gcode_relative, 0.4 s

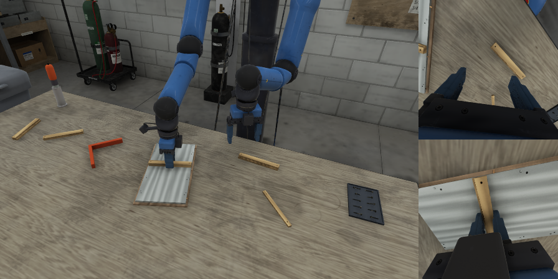R 621 -93 27, 1 -2 -100, 93 37 0, 21. L 497 138 127, 0 1 -100, -53 85 1, 87. Base. Camera 1248 352 665, -74 -34 -58, -42 91 1

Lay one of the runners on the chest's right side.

T1 G91 G1 X-21.9 Y33.3 Z0.1 A-0.1 B0.1 C-0.2 S0.0
T2 G91 G1 X-23.9 Y28.0 Z-36.6 A0.1 B0.0 C34.1 S63.3
